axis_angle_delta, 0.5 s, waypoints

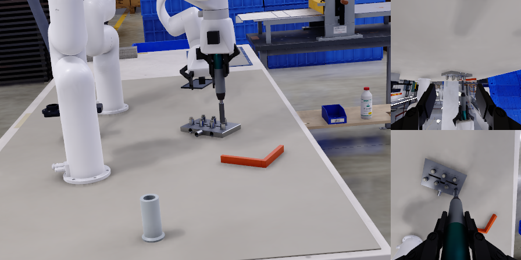R 447 -63 209, 0 -1 -100, 95 -31 0, 30. L 403 280 88, -1 -77 -64, 100 -1 0, 70. Camera 347 -1870 588, 1 95 -30, 100 -3 -7

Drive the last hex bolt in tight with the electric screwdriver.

right position: 0.0 -0.1 -0.6; rotation: -0.88 0.40 -0.27 0.3; gripper: 0.0
left position: 0.0 0.0 0.0
